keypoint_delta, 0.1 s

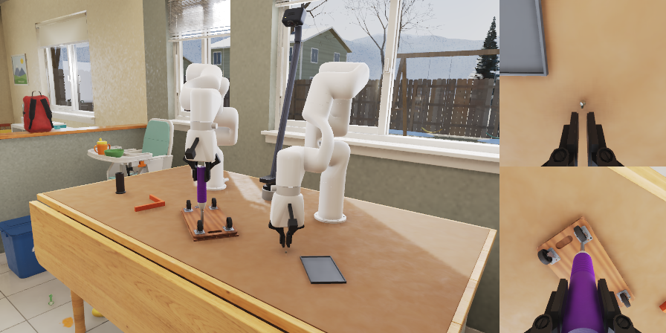R -157 282 1159, -1 100 -2, -97 -1 25, 31. L 123 457 1038, 0 100 -1, -100 0 -8, 9. Camera 500, 0 21 98, 100 -2 0

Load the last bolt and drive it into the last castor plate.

R500508501470499509530499493 L501509501496499502505499498
